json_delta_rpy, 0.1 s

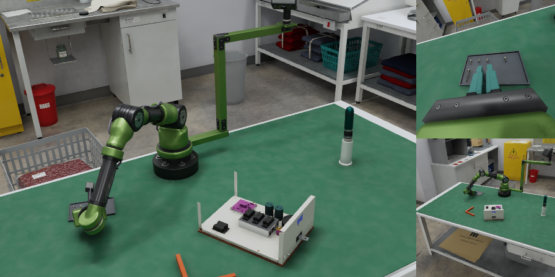R 123 -365 23, -90 12 -43, 13 99 0, 9. Camera 1417 -569 905, -79 40 -46, 47 88 -4

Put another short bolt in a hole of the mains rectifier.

{"arm": {"grip": 0.07}}
